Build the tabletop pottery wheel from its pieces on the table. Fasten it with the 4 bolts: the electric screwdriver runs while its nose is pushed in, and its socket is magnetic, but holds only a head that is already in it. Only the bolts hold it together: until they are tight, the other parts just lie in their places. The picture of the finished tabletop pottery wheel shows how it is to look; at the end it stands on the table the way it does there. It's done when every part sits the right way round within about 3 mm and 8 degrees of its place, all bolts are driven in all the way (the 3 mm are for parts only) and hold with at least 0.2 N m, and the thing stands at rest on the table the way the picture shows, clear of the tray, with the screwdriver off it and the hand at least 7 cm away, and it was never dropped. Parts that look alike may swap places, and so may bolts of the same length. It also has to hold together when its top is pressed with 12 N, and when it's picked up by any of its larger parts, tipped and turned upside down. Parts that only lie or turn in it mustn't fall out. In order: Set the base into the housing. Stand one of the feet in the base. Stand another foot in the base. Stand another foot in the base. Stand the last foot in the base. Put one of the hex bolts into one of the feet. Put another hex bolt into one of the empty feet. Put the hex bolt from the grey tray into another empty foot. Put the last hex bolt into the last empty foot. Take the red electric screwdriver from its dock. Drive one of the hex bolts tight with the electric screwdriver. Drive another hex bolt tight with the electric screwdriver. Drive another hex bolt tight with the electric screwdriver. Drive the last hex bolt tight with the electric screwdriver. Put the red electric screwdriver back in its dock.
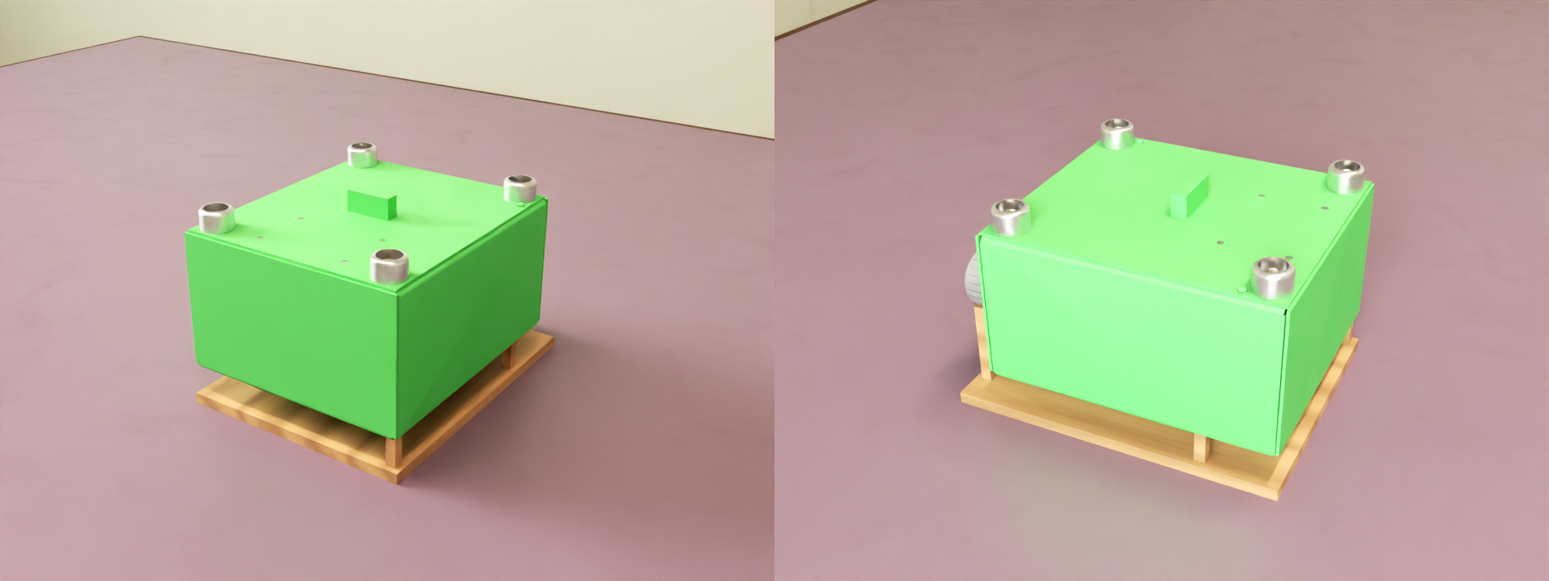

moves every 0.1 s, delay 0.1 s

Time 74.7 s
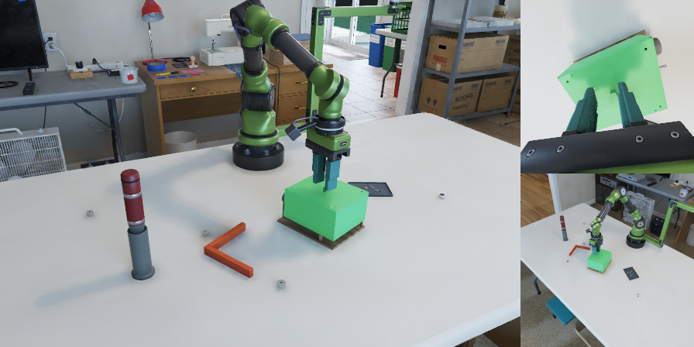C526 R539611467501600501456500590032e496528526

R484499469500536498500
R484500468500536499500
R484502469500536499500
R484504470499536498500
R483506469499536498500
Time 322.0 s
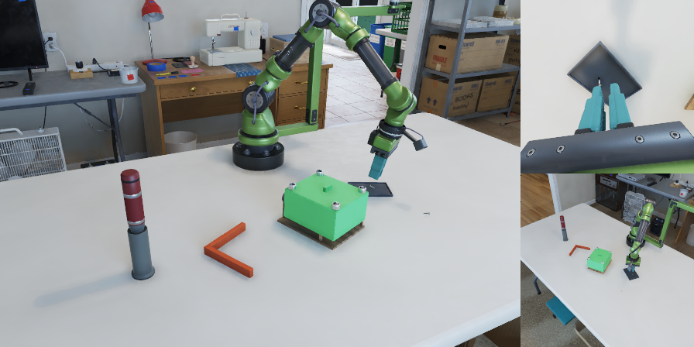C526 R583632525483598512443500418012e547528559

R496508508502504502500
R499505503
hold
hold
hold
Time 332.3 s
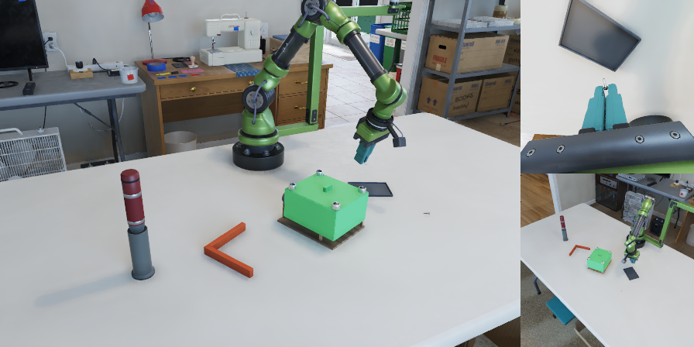C526 R572619530486592538418511443006e539523558

R484479506515522501500
R487482505515522501500
R489483504515523500500
R491483503515523499500
R494482501514523498500
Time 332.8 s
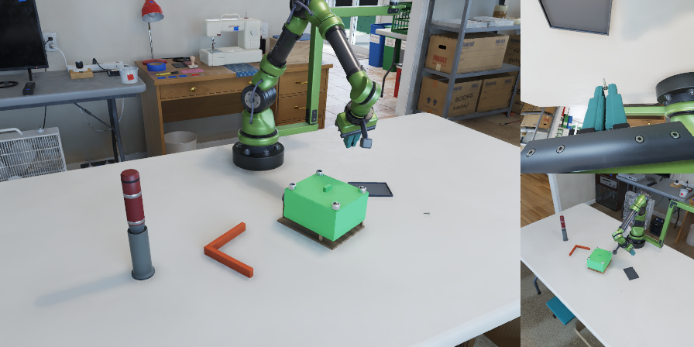C526 R566610532506579562404520483006e534521554

R496482499514523497500
R497483496514523496500
R498484493513523495500
R499484490513523495500
R499484487513523494500
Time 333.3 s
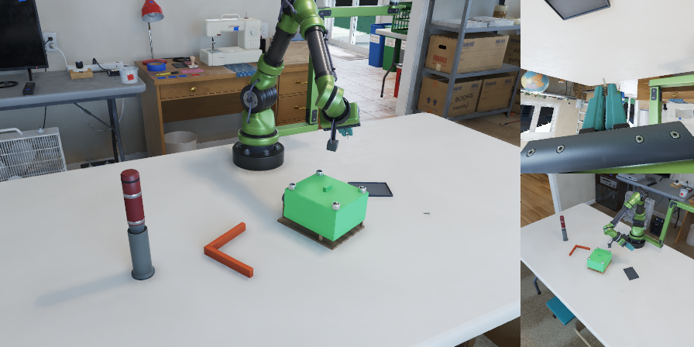C526 R564600529544557569410526536006e526519550

R499486485512523494500
R499487482511523493500
R497488480511524493500
R495489476510524493500
R494489474509524492500
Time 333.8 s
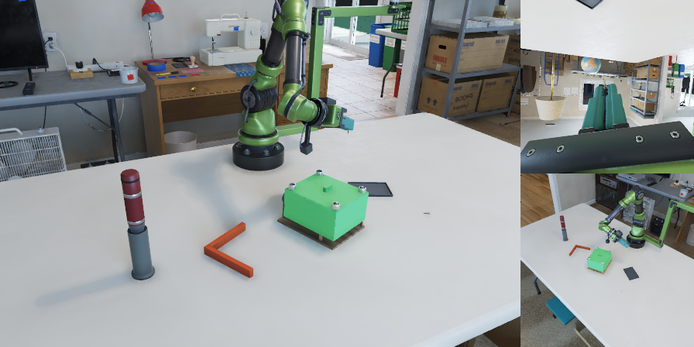C526 R563593520575538554436524573006e523519547

R491492472509524491500
R487494471508524491500
R484495470508524491500
R482495469507524491500
R478497467506525491500
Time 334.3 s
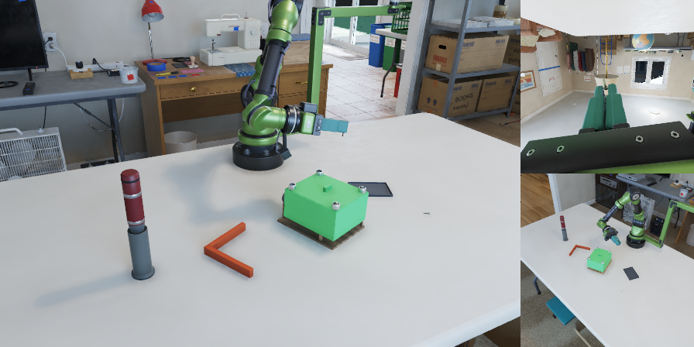C526 R556589504597517518479517596006e520521542

R474500466506525491500
R470503467506525491500
R467506469505525491500
R465512471504524491500
R464519474503522492500
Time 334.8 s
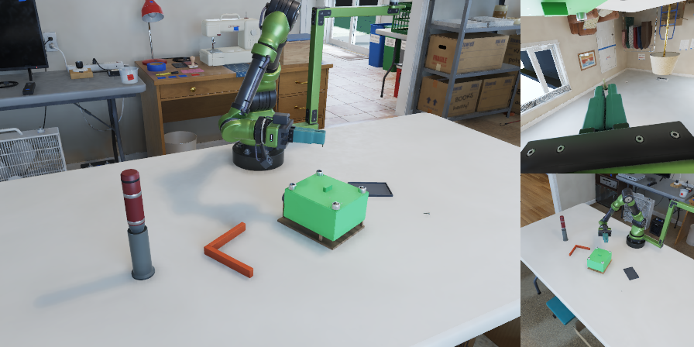C526 R540590487596500472528507596006e517525533

R466526479502520493500
R470531485502517495500e476524469
R478530490502513496500
R486525493501509498500e480519481
R493518496
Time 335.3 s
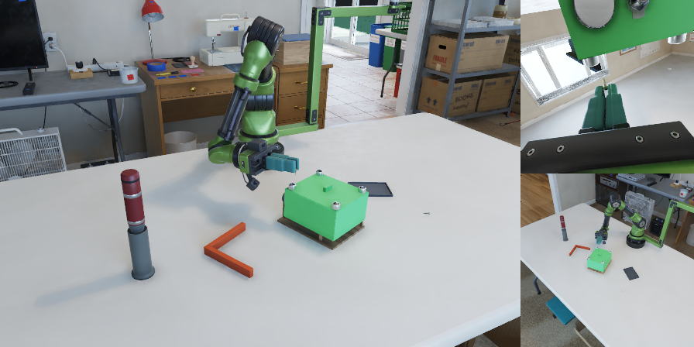C526 R524606477581491443557499582006e504538515

R498511498500501500500e490508493
R500507500
R500504500e493501499
R500502500
hold
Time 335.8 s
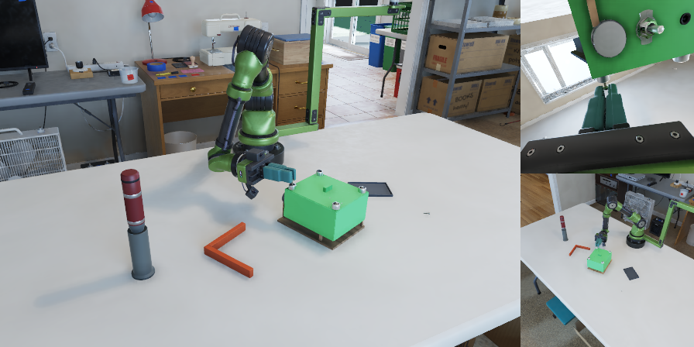C526 R523610477581491442558499581006e499541513

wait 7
R500501500
hold
R500500500
hold
hold
hold
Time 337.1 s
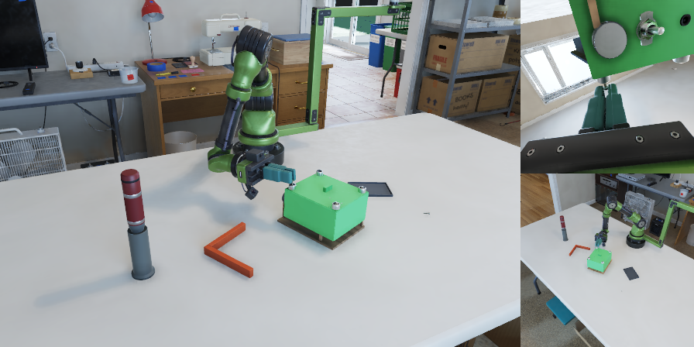C526 R523610477581491442558499581006e499541513

hold
hold
hold
hold
hold
hold
hold
hold
hold
hold
hold
R501500500
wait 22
R500501500
hold
hold
R500501500
hold
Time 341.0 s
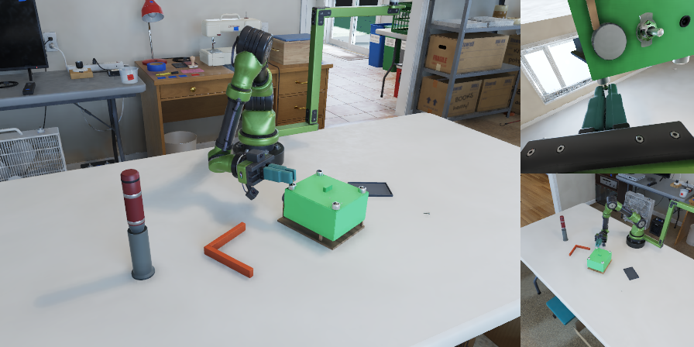C526 R523610477581491442558499581006e499541513

hold
R500501500
hold
R500501500
hold
hold
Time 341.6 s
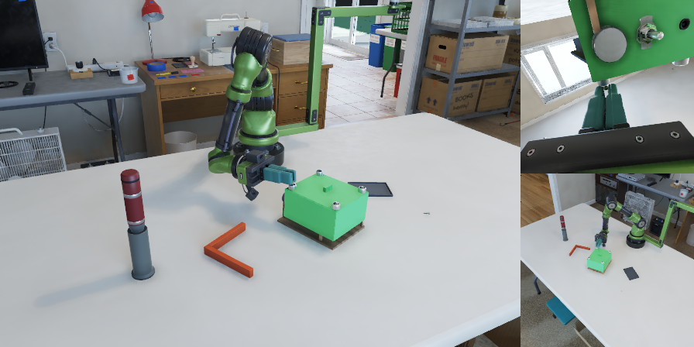C526 R523611477581491442558499581006e499542512

hold
hold
hold
hold
hold
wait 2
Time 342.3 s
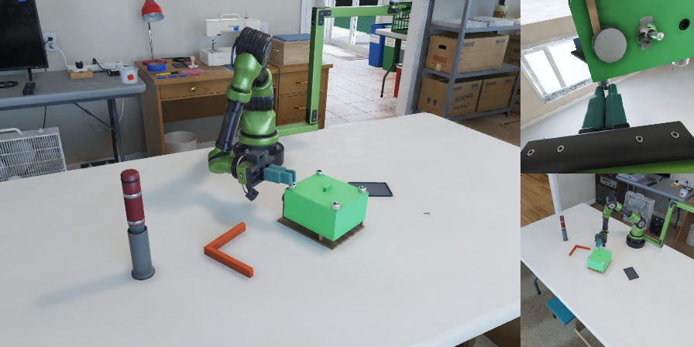C526 R523611477581491442558499581006e499542512

hold
hold
hold
hold
hold
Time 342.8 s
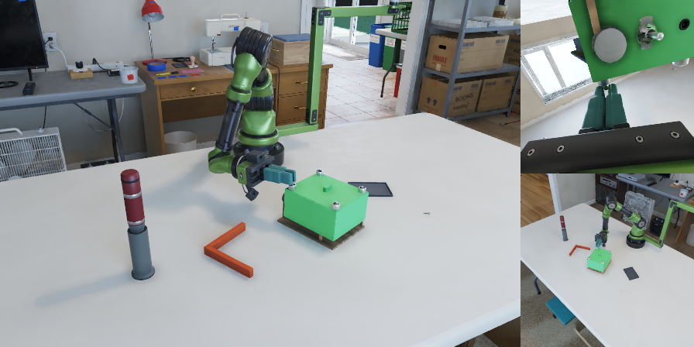C526 R523611477581491442558499581006e499542512

hold
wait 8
R500501500
hold
hold
R500501500
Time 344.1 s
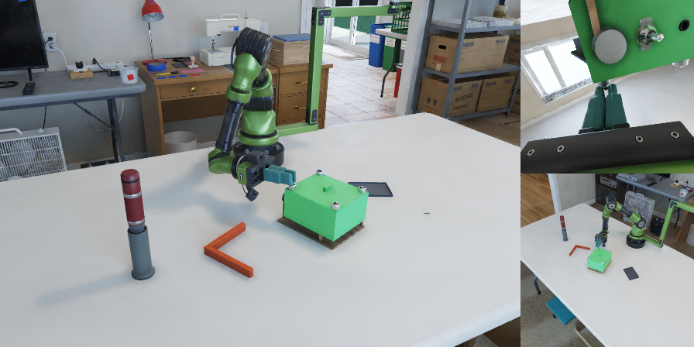C526 R523611477581491442558499581006e499542512

hold
hold
hold
R500501500
hold
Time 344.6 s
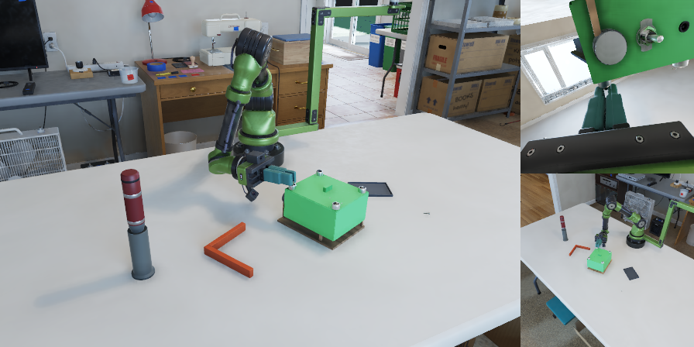C526 R523612477581491442558499581006e499542512

hold
R500500500
Re505501499
hold
hold
hold
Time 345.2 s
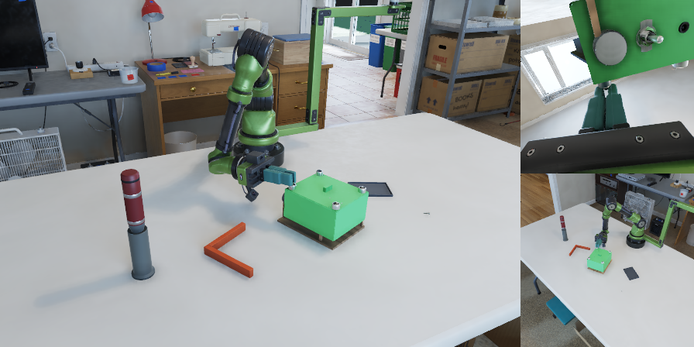C526 R523612477581491442558499581006e500543511

hold
hold
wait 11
R499499499
hold
hold
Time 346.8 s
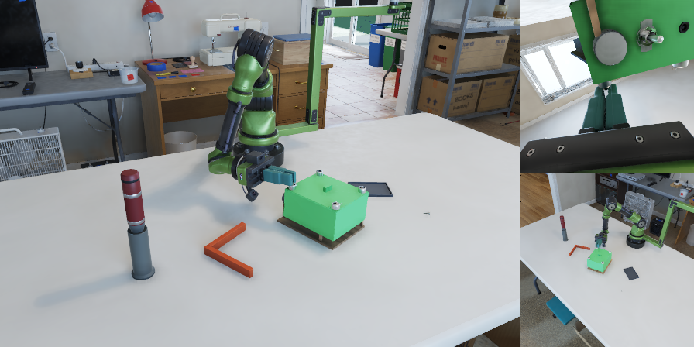C526 R523611477581491442558499581006e500542511

hold
hold
hold
hold
hold
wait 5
